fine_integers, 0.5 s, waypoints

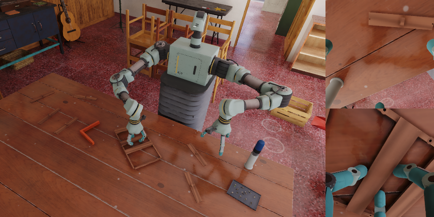R 540 -110 16, -1 0 -100, 56 83 0, 45, tips 0 -30 146, 26 15 146, -26 15 146. L 415 331 139, 0 0 -100, 0 -100 0, 142, tips 0 82 147, 71 -41 147, -71 -41 147. Base. Camera 1278 366 997, -71 -30 -64, -45 89 8
53980,-11002,1557,-9230,-29964,10,4467,0,-2979,14647,2643,1540,14644,-2644,1547,14646,41475,33114,13893,31406,-7,-4,14210,0,8200,14657,7109,-4105,14653,-7109,-4104,14653,0,0,0

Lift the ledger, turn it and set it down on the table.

53975,-11015,1563,-9230,-29962,14,3960,0,-3000,14674,2592,1504,14661,-1947,1123,14673,41468,33111,13896,31400,-10,-10,14210,0,8202,14656,7109,-4106,14652,-7109,-4104,14653,0,0,0
